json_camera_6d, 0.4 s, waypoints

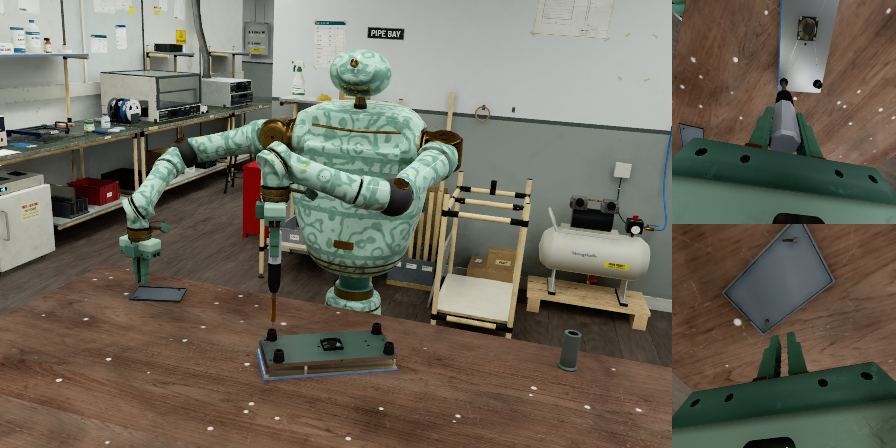R -551 155 1753, -5 96 28, 91 16 -38, 10. L -144 59 1451, -5 96 29, 6 29 -95, 29. Base. Camera 1515, 5 -96 -29
{"right": {"position": [-0.551, 0.155, 1.753], "rotation": [0.411, -0.240, 0.880, 0.911, 0.157, -0.382], "gripper": 0.010}, "left": {"position": [-0.144, 0.059, 1.451], "rotation": [0.997, 0.025, 0.073, 0.062, 0.294, -0.954], "gripper": 0.029}, "base": [0.000, 0.000, 0.000]}

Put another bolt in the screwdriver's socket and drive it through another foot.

{"right": {"position": [-0.574, 0.184, 1.770], "rotation": [0.316, -0.255, 0.914, 0.947, 0.143, -0.288], "gripper": 0.010}, "left": {"position": [-0.144, 0.058, 1.451], "rotation": [0.997, 0.025, 0.073, 0.062, 0.294, -0.954], "gripper": 0.019}, "base": [0.000, 0.000, 0.000]}
